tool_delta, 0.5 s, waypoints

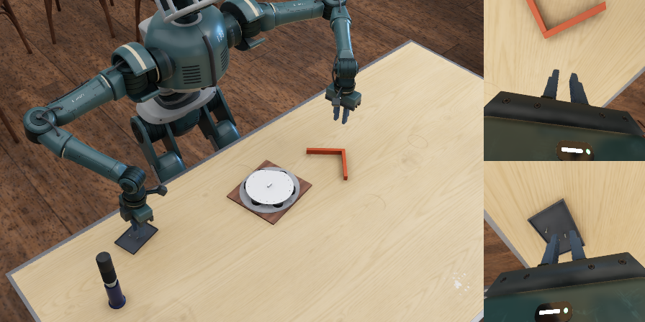R -344 1394 1105, -6 100 -6, 65 0 -76, 21. L 306 1334 1531, 0 100 0, -78 0 63, 22. Base. Camera 1432, -2 71 71, 100 2 0

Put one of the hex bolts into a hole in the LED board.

R502499524499499498490 B500500500
